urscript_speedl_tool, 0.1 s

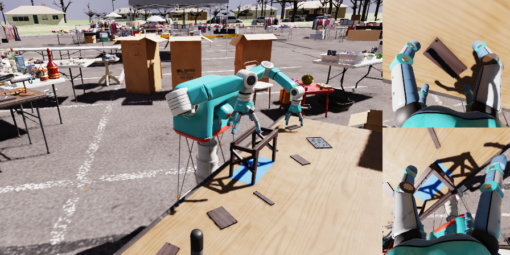R 217 443 1071, -1 100 0, -80 -1 60, 126, tips 0 -72 123, 92 0 112, 0 72 124, -92 0 112. L 696 678 1722, 0 100 0, 50 0 -87, 120, tips 0 67 123, 67 0 123, 0 -67 123, -66 0 123. Base. Camera 722, -1 38 93, 100 2 0

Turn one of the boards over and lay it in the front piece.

speedl(in_tool([0.000, 0.000, 0.000, 0.00, 0.00, 0.00]), a=5) # right
rq_move(0) # right
set_thumb([0.000, 0.000, 0.000]) # right
set_index([0.000, 0.000, 0.000]) # right
set_middle([0.000, 0.000, 0.000]) # right
set_ring([0.000, 0.000, 0.000]) # right
speedl(in_tool([0.001, 0.003, 0.029, 0.00, 0.00, 0.00]), a=5) # left
rq_move(13) # left
set_thumb([0.000, 0.000, 0.000]) # left
set_index([0.000, 0.000, 0.000]) # left
set_middle([0.000, 0.000, 0.000]) # left
set_ring([0.000, 0.000, 0.000]) # left
set_base([0.000, 0.000, 0.00])
